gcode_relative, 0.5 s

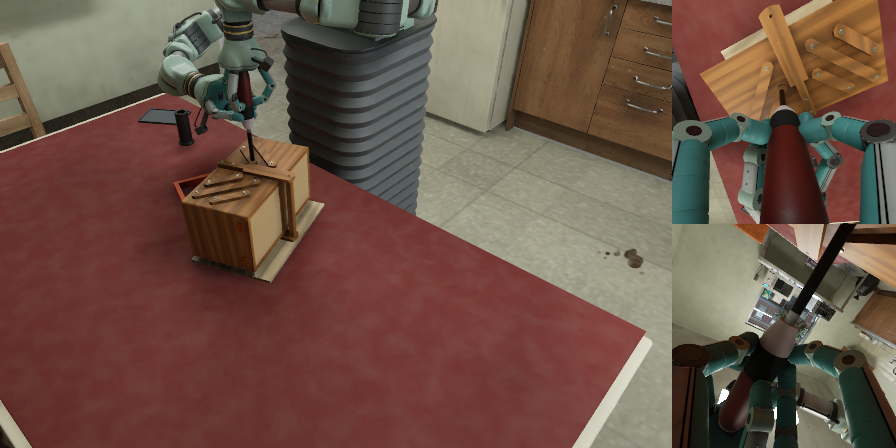R 509 110 296, -10 99 -11, -99 -10 0, 21, tips 0 -34 146, 10 6 142, -7 7 141. L 520 113 313, 4 3 -100, 90 44 5, 26, tips 0 23 131, 17 -10 131, -18 -9 131. Base. Camera 1199 1000 835, -58 -54 -61, -67 74 -1

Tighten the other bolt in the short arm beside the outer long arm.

T1 G91 G1 X-1.0 Y0.0 Z0.8 A0.0 B0.0 C0.0 S24.6
T1 M100 (thumb) 0.0 -30.3 11.4
T1 M100 (index) 12.1 14.3 8.2
T1 M100 (middle) -3.5 14.9 4.2
T2 G91 G1 X1.3 Y0.1 Z5.9 A0.0 B0.0 C0.0 S11.2
